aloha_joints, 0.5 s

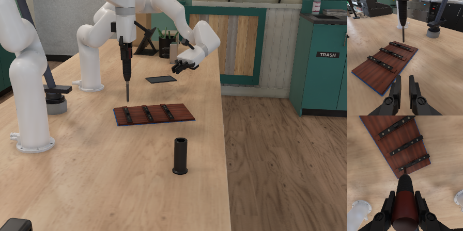R joints 12 -15 37 123 10 68 52, 314 1 261, 0 1 -100, -14 -99 -1, 34. L joints -38 48 38 89 21 99 46, 500 238 147, -60 -72 -36, -77 64 -1, 14. Camera 629 -1479 593, -8 93 -37, 100 9 2
[-0.660, 0.846, 0.669, 1.557, 0.371, 1.726, 0.806, 0.16, 0.204, -0.255, 0.649, 2.155, 0.167, 1.192, 0.914, 0.39]

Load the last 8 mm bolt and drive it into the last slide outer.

[-0.660, 0.847, 0.669, 1.556, 0.371, 1.726, 0.807, 0.16, 0.212, -0.281, 0.640, 2.204, 0.182, 1.170, 0.899, 0.00]
